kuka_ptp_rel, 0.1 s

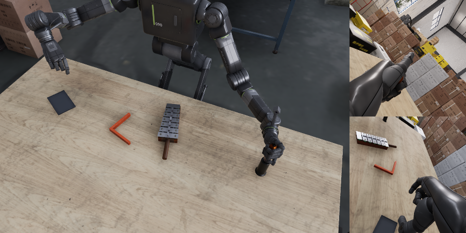R joints 56 55 -26 92 91 -91 -35, 486 -323 250, 0 0 -100, 50 87 0, 39, tips 15 9 115, 15 84 117, 6 43 74, -10 40 66, -21 39 60. L joints 13 31 36 67 122 -34 -11, 527 602 191, 86 -49 15, -47 -87 -13, 0, tips 68 -94 79, 22 -33 68, 5 -29 60, -12 -27 58, -29 -50 72. Torso joints 283. Base. Camera 1167 517 1083, -58 -25 -77, -40 91 1

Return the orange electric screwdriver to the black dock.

R: GRIP(39.3)
L: PTP_REL {A1 0.13, A2 -0.08, A3 0.08, A4 -0.27, A5 0.04, A6 -0.19, A7 -0.26}
